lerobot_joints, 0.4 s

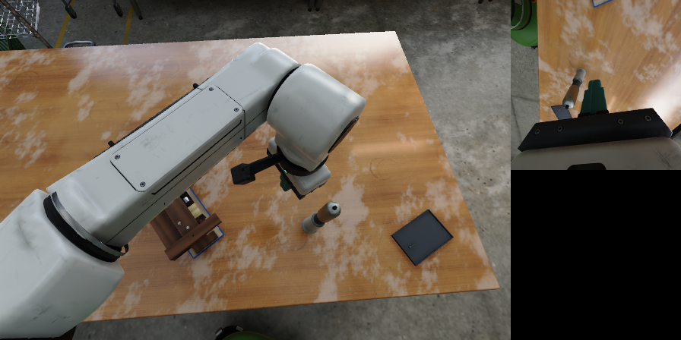R joints -90 78 99 113 -75 -87 15, 655 204 275, 1 0 -100, 62 79 0, 0. Torso joints 570. Base. Head 20 68. Camera 496 215 706, 35 13 -93, 34 -94 0
{"j1.pos": -90.4, "j2.pos": 77.7, "j3.pos": 98.7, "j4.pos": 112.7, "j5.pos": -75.1, "j6.pos": -86.8, "j7.pos": 14.7, "grip.pos": 0, "t1.pos": 570.4, "forward.pos": 0.0, "left.pos": 0.0, "turn_left.pos": 0.0, "pan.pos": 20.0, "tilt.pos": 68.1}

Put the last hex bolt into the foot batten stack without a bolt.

{"j1.pos": -89.1, "j2.pos": 78.6, "j3.pos": 98.2, "j4.pos": 114.4, "j5.pos": -76.0, "j6.pos": -87.3, "j7.pos": 18.2, "grip.pos": 0, "t1.pos": 570.4, "forward.pos": 0.0, "left.pos": 0.0, "turn_left.pos": 0.0, "pan.pos": 20.0, "tilt.pos": 68.1}
